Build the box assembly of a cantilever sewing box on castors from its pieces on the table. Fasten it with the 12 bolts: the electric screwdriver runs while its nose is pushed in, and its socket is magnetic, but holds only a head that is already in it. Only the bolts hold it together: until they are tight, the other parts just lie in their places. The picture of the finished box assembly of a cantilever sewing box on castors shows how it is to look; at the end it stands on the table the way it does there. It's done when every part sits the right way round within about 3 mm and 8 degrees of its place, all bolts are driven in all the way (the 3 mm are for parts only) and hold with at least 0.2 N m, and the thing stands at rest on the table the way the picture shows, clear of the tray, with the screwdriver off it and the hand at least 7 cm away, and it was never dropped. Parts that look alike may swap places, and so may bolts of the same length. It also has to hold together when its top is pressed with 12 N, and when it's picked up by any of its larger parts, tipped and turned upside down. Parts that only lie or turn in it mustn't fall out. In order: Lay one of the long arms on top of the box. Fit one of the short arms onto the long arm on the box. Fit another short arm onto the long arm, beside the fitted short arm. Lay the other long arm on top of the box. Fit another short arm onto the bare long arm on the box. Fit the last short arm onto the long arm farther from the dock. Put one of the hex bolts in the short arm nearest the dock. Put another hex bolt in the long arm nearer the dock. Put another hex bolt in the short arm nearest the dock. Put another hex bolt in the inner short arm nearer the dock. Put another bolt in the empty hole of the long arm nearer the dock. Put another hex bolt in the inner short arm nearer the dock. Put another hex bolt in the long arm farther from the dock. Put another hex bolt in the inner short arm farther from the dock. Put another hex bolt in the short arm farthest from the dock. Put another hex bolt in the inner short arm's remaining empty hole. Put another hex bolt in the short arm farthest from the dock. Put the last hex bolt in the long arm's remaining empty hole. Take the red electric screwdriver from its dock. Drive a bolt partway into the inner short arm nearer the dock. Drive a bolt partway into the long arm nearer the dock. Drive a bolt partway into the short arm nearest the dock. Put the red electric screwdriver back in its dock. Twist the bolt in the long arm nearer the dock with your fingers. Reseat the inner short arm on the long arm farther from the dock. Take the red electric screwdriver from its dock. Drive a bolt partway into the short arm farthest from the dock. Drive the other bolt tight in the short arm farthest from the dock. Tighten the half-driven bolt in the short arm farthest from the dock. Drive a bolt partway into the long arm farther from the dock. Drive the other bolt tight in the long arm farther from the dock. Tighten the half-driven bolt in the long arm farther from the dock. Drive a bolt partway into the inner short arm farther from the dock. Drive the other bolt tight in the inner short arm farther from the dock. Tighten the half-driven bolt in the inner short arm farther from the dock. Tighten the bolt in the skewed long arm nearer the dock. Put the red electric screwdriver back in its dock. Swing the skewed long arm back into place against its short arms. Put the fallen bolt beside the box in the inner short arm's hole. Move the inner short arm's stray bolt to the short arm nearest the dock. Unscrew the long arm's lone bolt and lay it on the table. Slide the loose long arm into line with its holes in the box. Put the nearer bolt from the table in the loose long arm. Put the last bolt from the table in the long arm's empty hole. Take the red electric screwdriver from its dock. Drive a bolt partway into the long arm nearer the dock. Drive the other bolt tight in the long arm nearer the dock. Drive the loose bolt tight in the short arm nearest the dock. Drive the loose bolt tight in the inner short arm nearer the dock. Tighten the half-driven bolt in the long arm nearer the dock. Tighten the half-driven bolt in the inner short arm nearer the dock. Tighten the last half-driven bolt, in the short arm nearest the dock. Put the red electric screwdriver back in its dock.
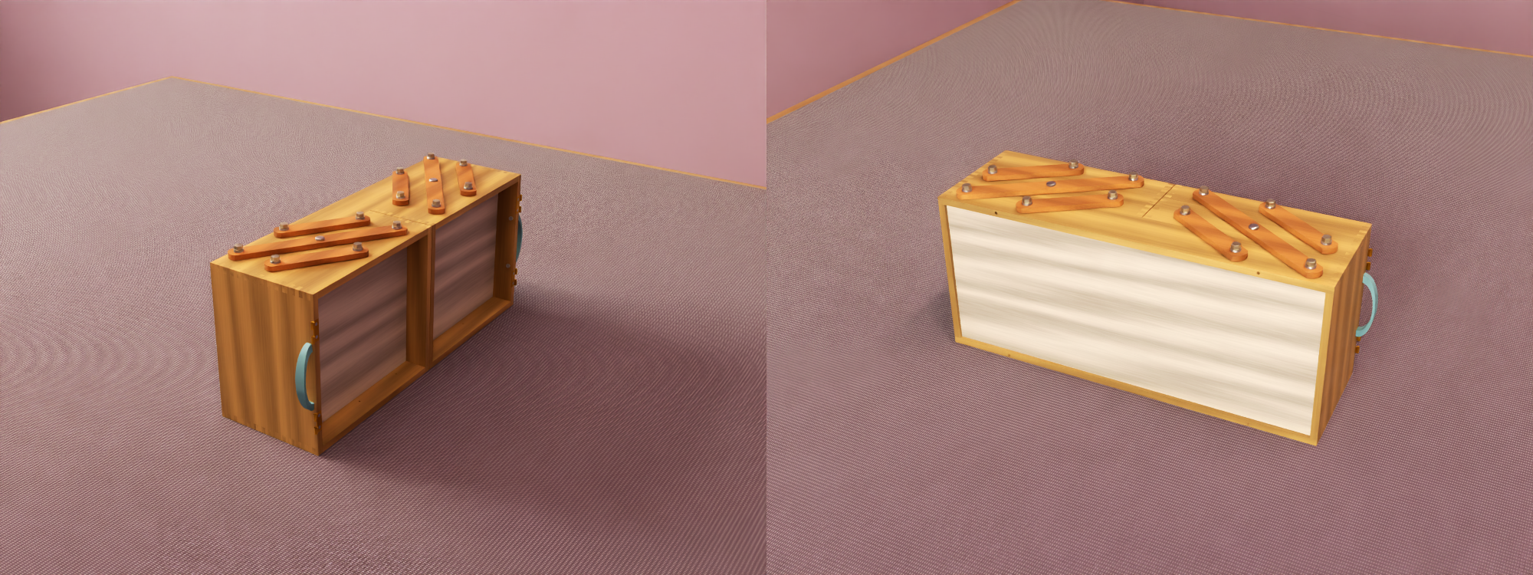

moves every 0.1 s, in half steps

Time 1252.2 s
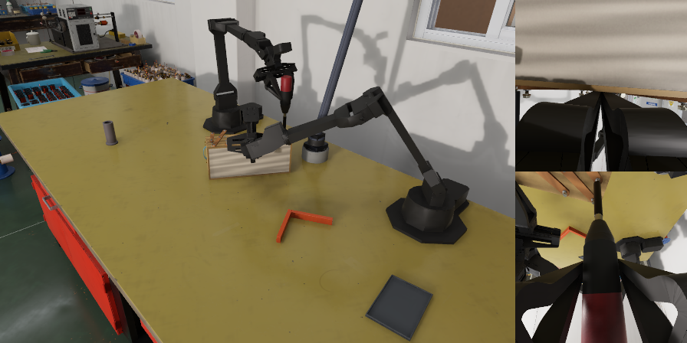C530 R525602535536569437584505554036 L498639531497540592400497498000

hold
hold
hold
hold
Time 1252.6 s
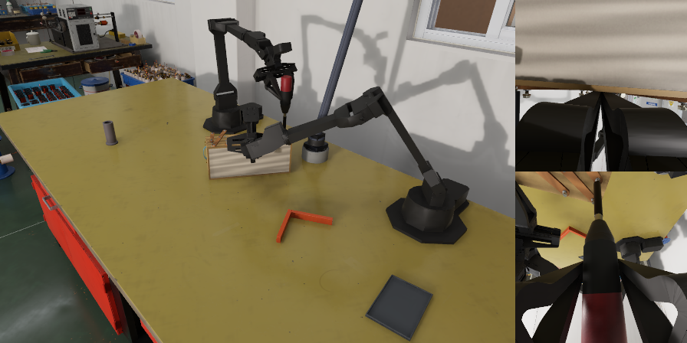C530 R525602535536569437584505554036 L498639531497540592400497498000

hold
hold
hold
hold
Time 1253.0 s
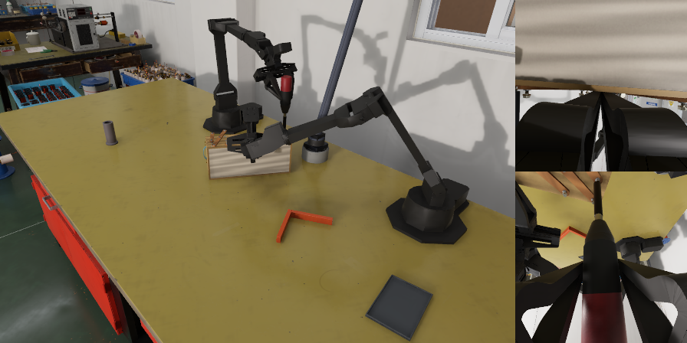C530 R525602535536569437584505554036 L498639531497540592400497498000

hold
R499480502
R495478502
R492476503495502498500
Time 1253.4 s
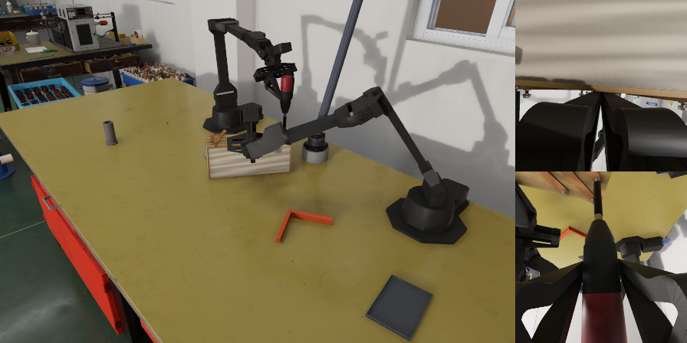C530 R525602535536569437584505554036 L498639531497540592400497498000

R490476502
R491478500
R493480497
R495482496
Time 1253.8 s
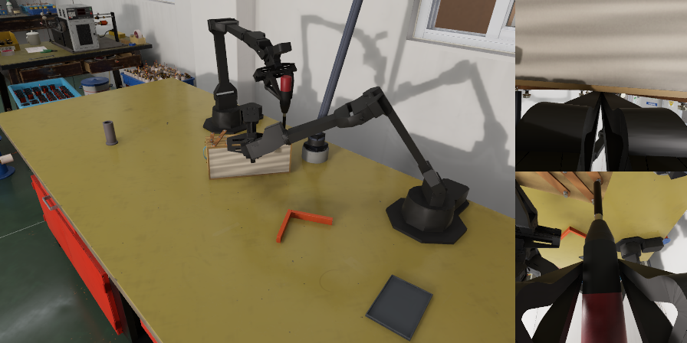C530 R524602536535569437584506554036 L498639531497540592400497498000

hold
R496480498
R498476505495500496500
R499476508
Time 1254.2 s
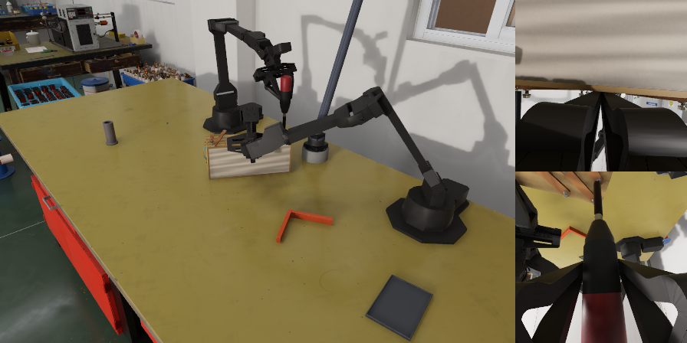C530 R524602535535569437584506554036 L498639531497540592400497498000

hold
R502474505493498497500
R504474500
R508474497
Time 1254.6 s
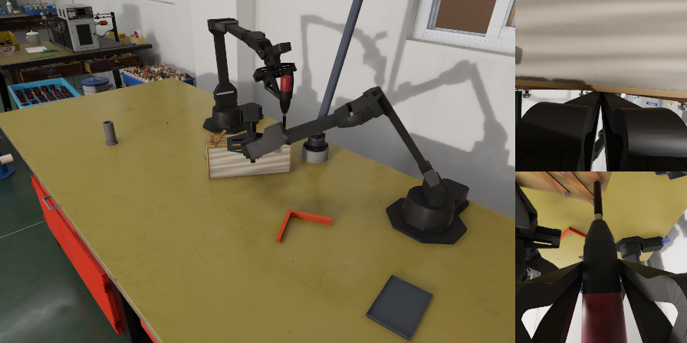C530 R524602536536569437584505554036 L498639531497540592400497498000

hold
R505474494
R502472490493500497500
R499472488
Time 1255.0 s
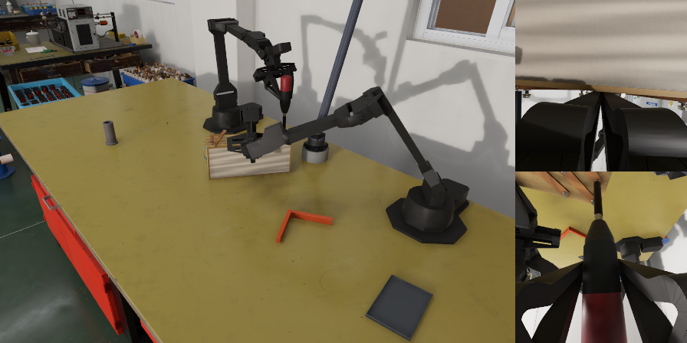C530 R525602536536569437584505554036 L498639531497540592400497498000

hold
R495474491493502497500
R494474495
R494474499
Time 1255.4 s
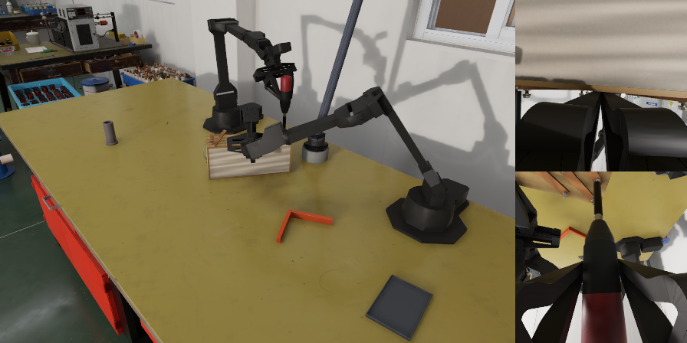C530 R524602536536569437584505554036 L498639531497540592400497498000

R499474502493500497500
R503476503495500496500
R504480500
R504482500
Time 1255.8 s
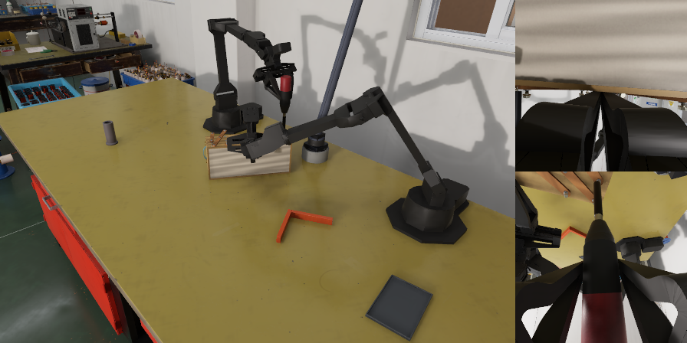C530 R524602536536569437584506554036 L498639531497540592400497498000

hold
hold
hold
hold
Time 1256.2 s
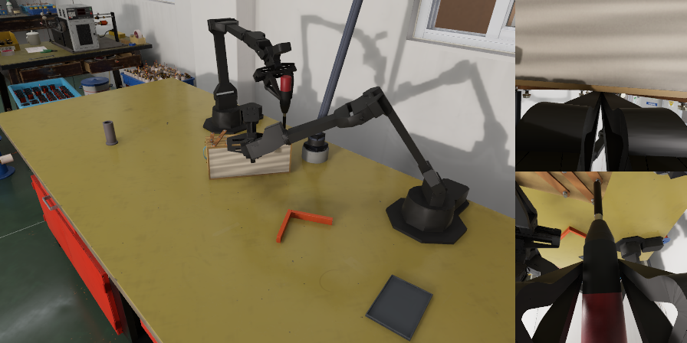C530 R524602536536569437584505554036 L498639531497540592400497498000

hold
hold
hold
hold
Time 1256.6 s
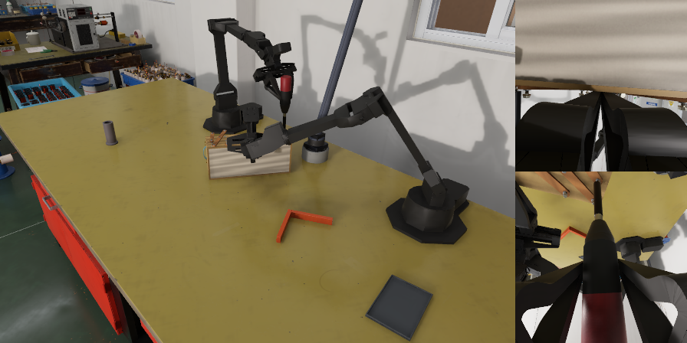C530 R524602536536569437584505554036 L498639531497540592400497498000

R498480499
R494478499495502498500
R493478497
R494480495
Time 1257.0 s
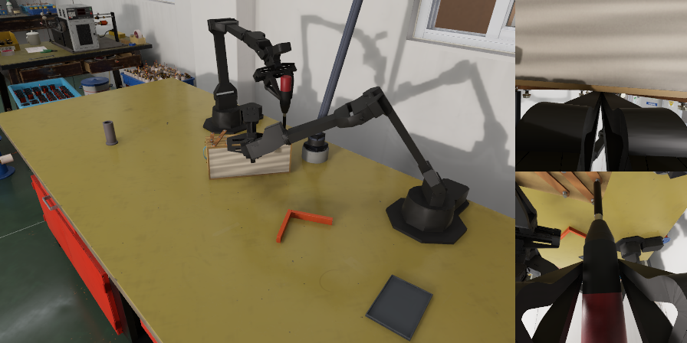C530 R524602536536569437584505553036 L498639531497540592400497498000

R494482495
R495482496
R499482497495500498500
R504482500
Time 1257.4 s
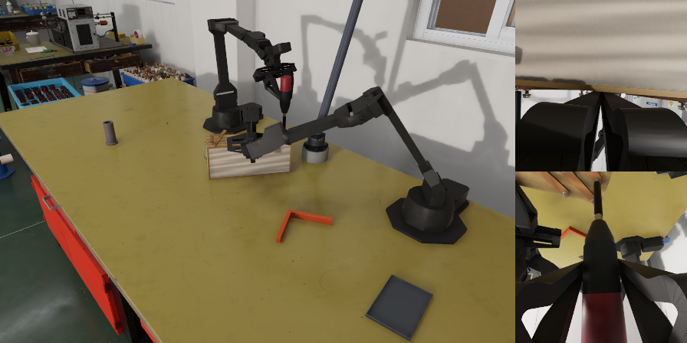C530 R524602536536569437584505553036 L498639531497540592400497498000

hold
R506482501495498498500
hold
R506482501
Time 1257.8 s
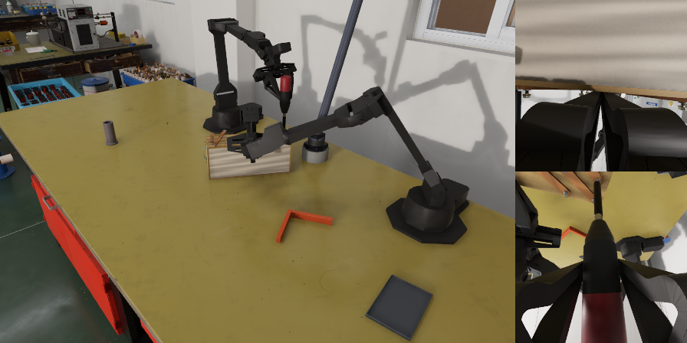C530 R524602536535569437585505553036 L498639531497540592400497498000

R503482499
R498482495495500496500
R496482494
R494482493495502498500
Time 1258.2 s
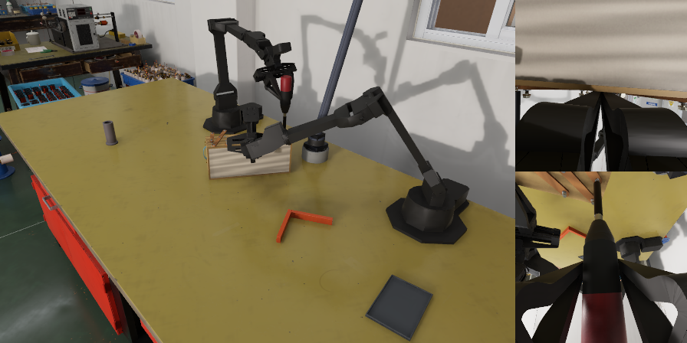C530 R525602536536569437584505554036 L498639531497540592400497498000

hold
R496482494
R498484495
hold
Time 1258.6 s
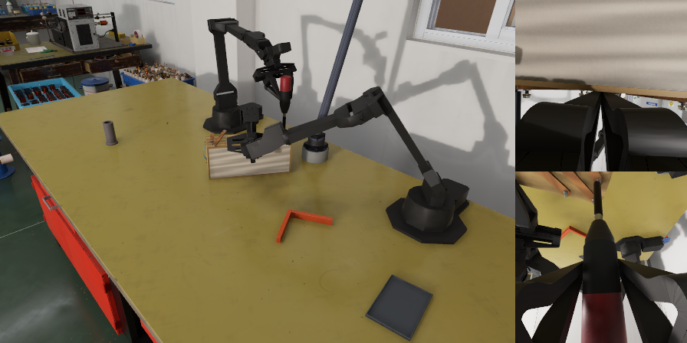C530 R524602535536569437584505554036 L498639531497540592400497498000

hold
hold
hold
hold
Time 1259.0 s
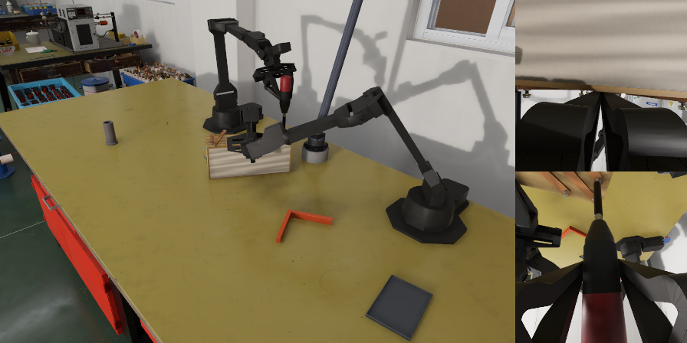C530 R524602535536569437584506553036 L498639531497540592400497498000

hold
hold
hold
hold
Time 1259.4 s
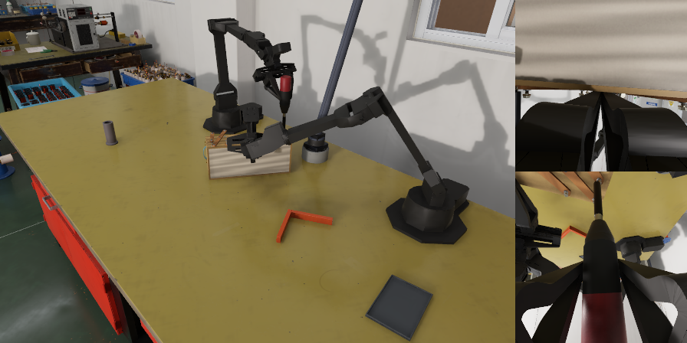C530 R524602535536569437584506553036 L498639531497540592400497498000

R502480501
R504478506495498498500
R505476509
R506476511
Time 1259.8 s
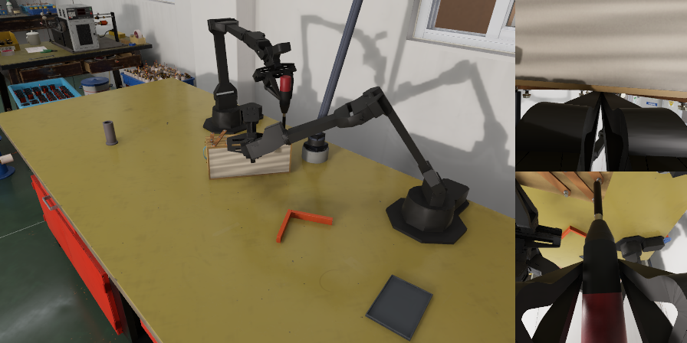C530 R524602535535569437585505553036 L498639531497540592400497498000

hold
hold
R502478505
R500480500
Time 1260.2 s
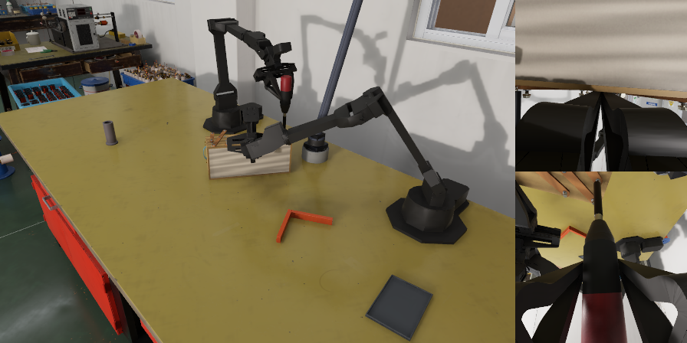C530 R525602536536569437584506554036 L498639531497540592400497498000

R503482499
R504482502
R501478503
R494476504
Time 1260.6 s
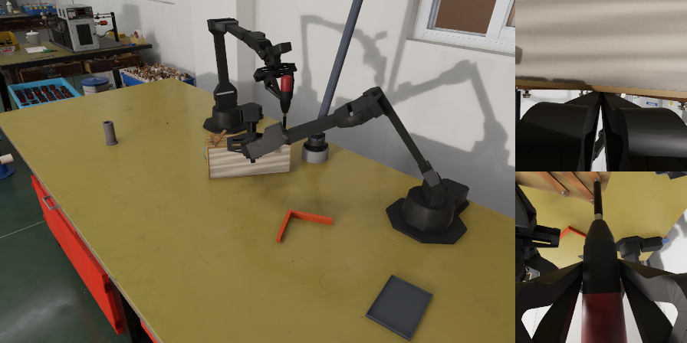C530 R525602536536569437584506554036 L498639531497540592400497498000

R491474505494502495500
hold
R492474499
R495474491
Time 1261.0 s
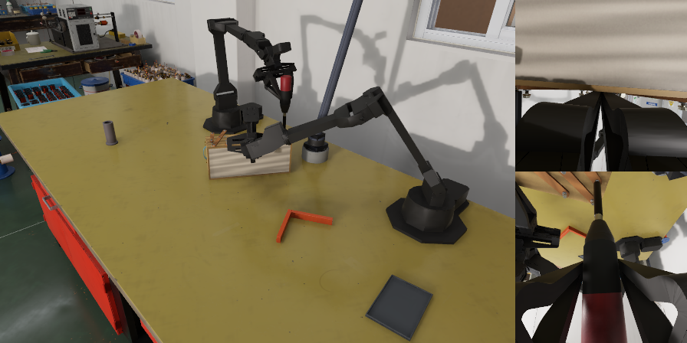C530 R525602536536568437584506554036 L498639531497540592400497498000

R496474489
R496474489495502498500
R500474489
R506474492495500498500
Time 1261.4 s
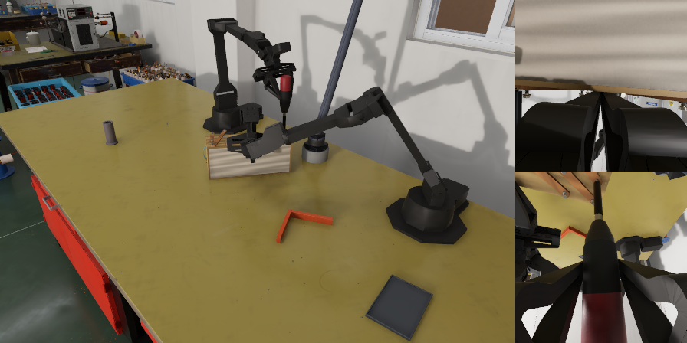C530 R524602536536569437584505554036 L498639531497540592400497498000

R507474494
R508474497493498497500
R506474501
R505474504
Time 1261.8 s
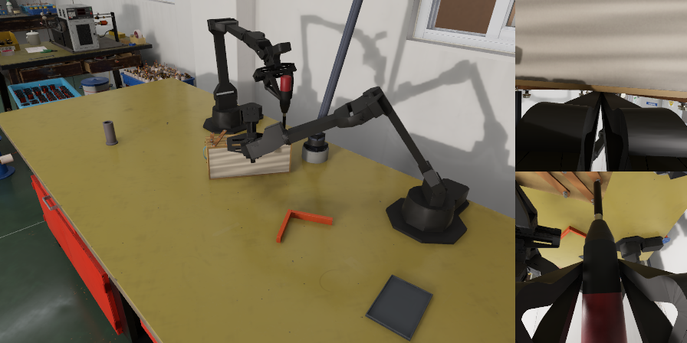C530 R524602536536569437584505554036 L498639531497540592400497498000

R502474505
R497474503493500497500
R496476500
R499478497495500498500
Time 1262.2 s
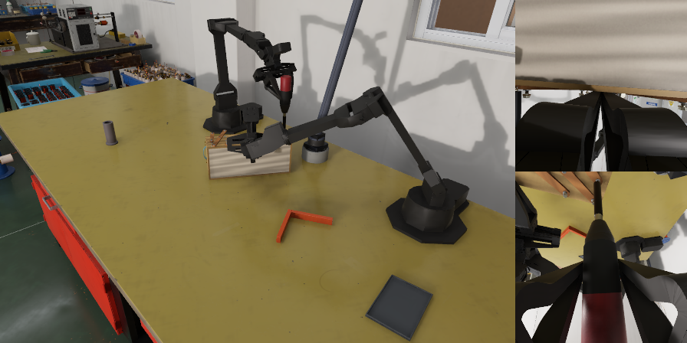C530 R524602536536568437584506554036 L498639531497540592400497498000

R499480497
hold
hold
hold
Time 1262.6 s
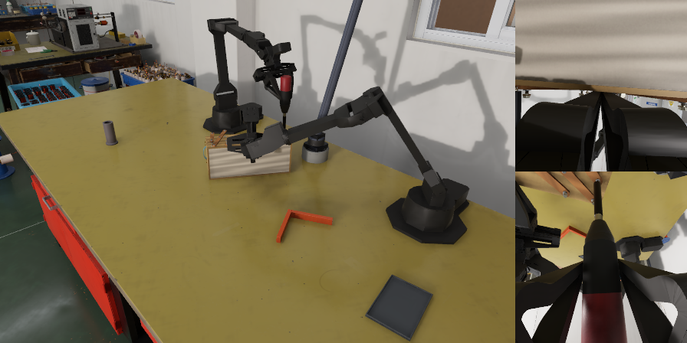C530 R524602536536568437584506554036 L498639531497540592400497498000

hold
hold
hold
hold
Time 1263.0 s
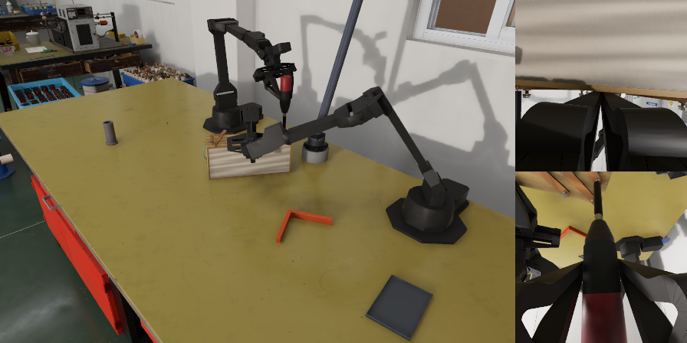C530 R524602536536568437584506554036 L498639531497540592400497498000

hold
R501478503
R504476506495498498500
R506478505
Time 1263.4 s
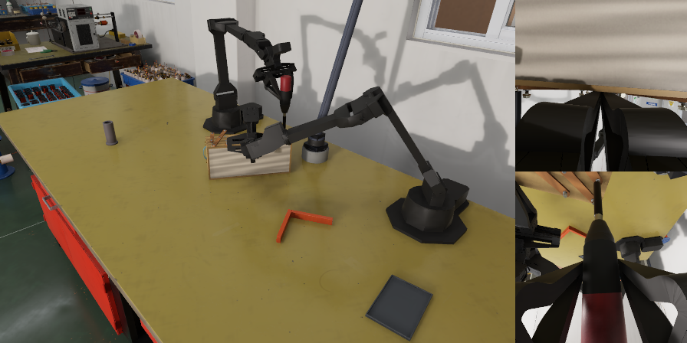C530 R524602536536568437584506554036 L498639531497540592400497498000

R507480503
hold
R504482500
R501482498495500496500
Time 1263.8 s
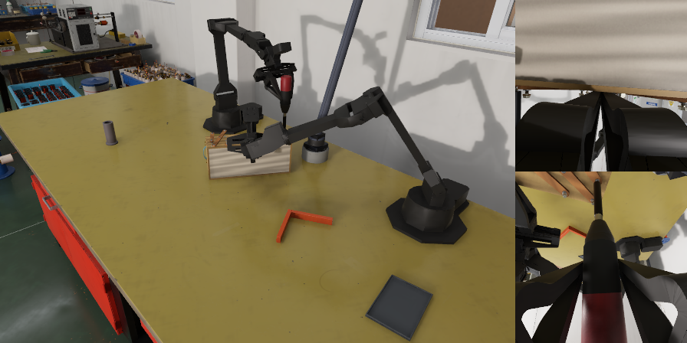C530 R525602536536568437584506554036 L498639531497540592400497498000

R497482497495502496500
R495482496
R494480495495502498500
hold
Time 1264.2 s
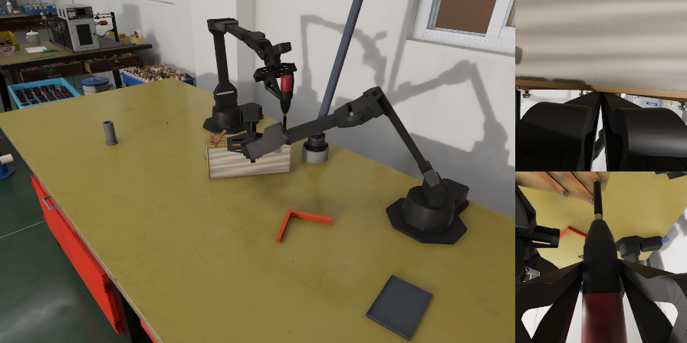C530 R525602536536568437584505554036 L498639531497540592400497498000

R495480496
R499480497495500498500
R503482499
R504482500
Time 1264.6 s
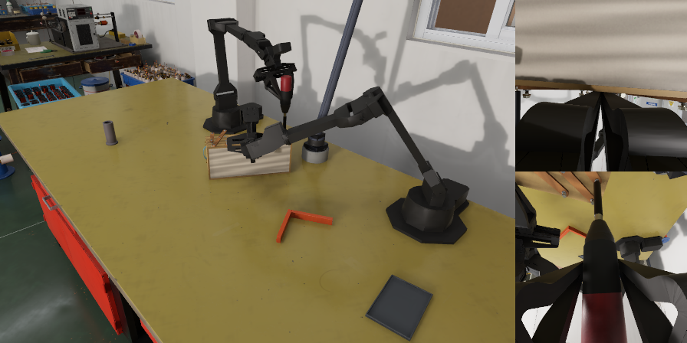C530 R525602536536568437584505554036 L498639531497540592400497498000

hold
hold
R503482499
hold
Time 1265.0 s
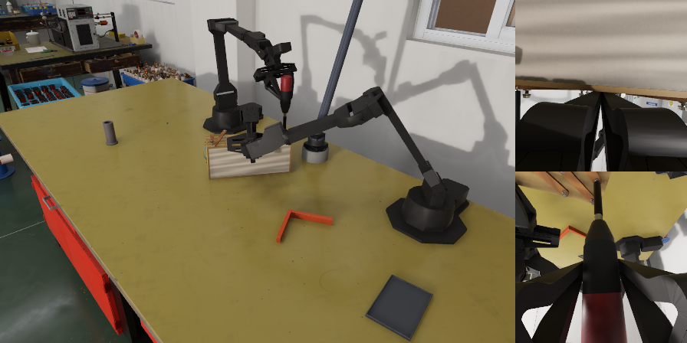C530 R525602536536568436584506554036 L498639531497540592400497498000

hold
hold
hold
hold
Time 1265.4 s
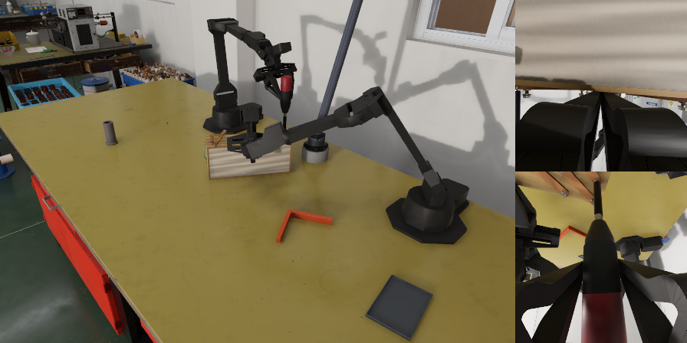C530 R525602536536568436584506554036 L498639531497540592400497498000

hold
hold
hold
hold
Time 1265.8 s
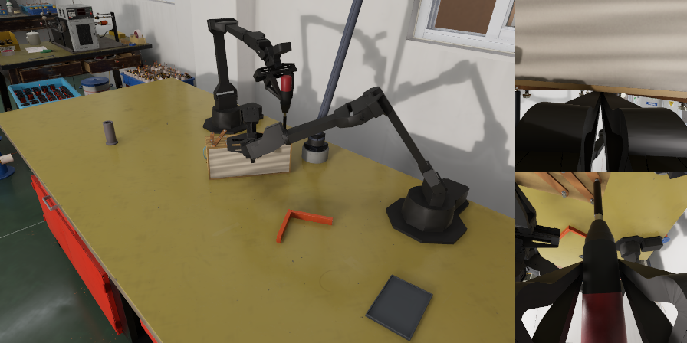C530 R525602536536568436584506554036 L498639531497540592400497498000

hold
R502478496
R503468493493500497500
R504460491
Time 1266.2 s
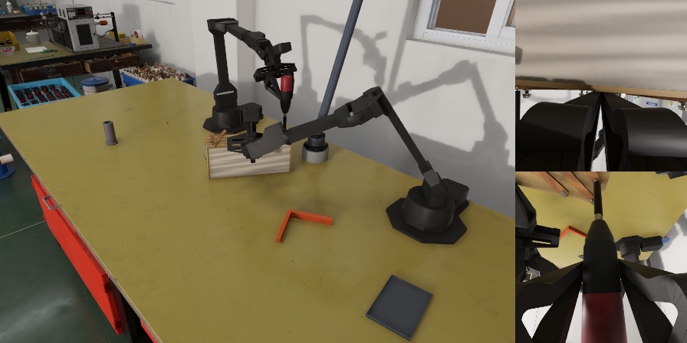C530 R525602536536568436584506554036 L498639531497540592400497498000

R501454487
R500450485494502495500
R497448481494502495500
R496450481
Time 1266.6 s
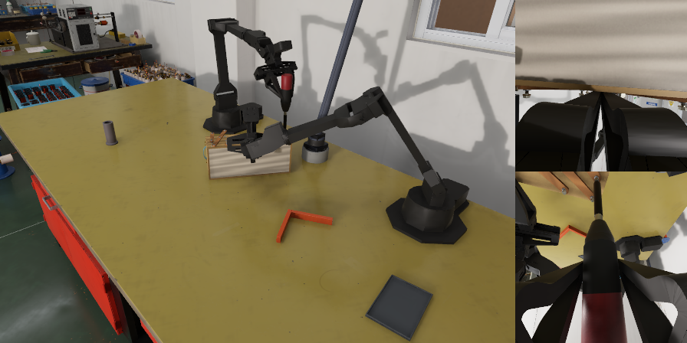C530 R525600535536569437584505554036 L498639531497540592400497498000

R495454482495502496500
R498458486
hold
hold
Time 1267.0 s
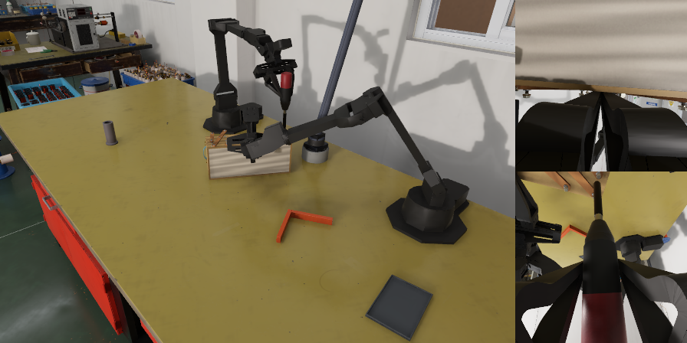C530 R525599534535570438585504553036 L498639531497540592400497498000

hold
hold
hold
hold
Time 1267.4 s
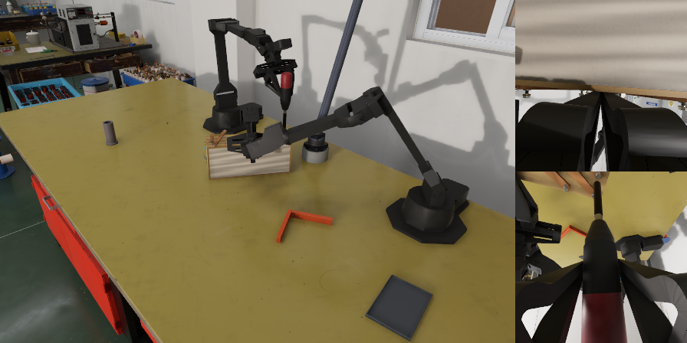C530 R525599534535570438585504553036 L498639531497540592400497498000

hold
hold
hold
hold
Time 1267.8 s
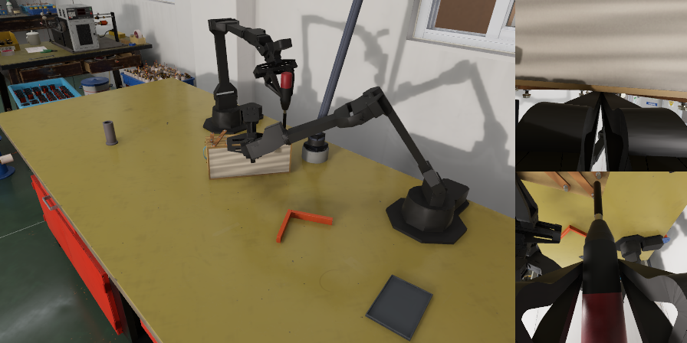C530 R525599534535570438585504553036 L498639531497540592400497498000

hold
hold
hold
hold
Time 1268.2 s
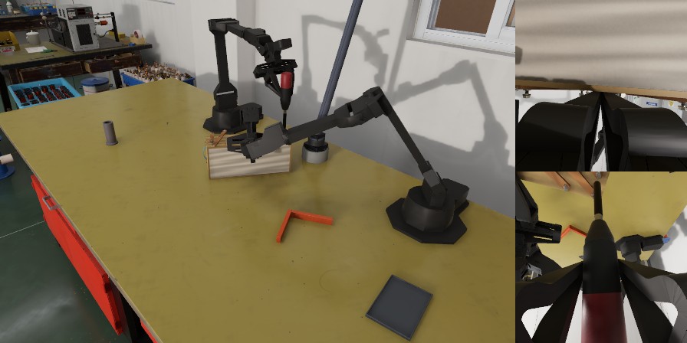C530 R525599534535570438585504553036 L498639531497540592400497498000

hold
hold
hold
hold
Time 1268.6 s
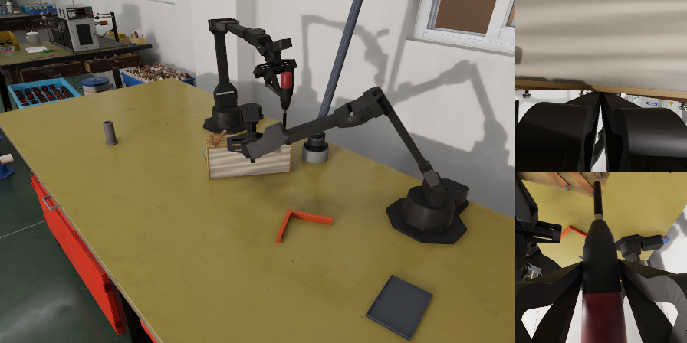C530 R525599534535570438585504553036 L498639531497540592400497498000

hold
hold
hold
hold
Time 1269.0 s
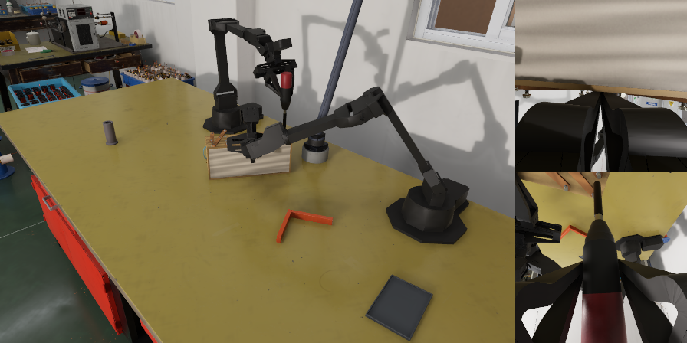C530 R525599534535570438585504553036 L498639531497540592400497498000

hold
hold
hold
hold
